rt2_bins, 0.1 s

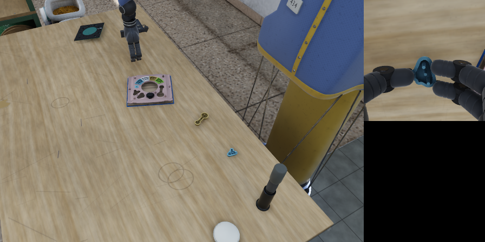R 533 -627 817, 0 0 -100, 15 99 0, 22, tips 0 -25 159, 15 17 160, -15 22 160. Base. Camera 876 565 1696, -31 -59 -75, -89 45 1

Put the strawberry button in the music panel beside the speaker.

0 129 133 131 128 128 154 243 128 128 128 128 128 128 128 128 128 128 128 128
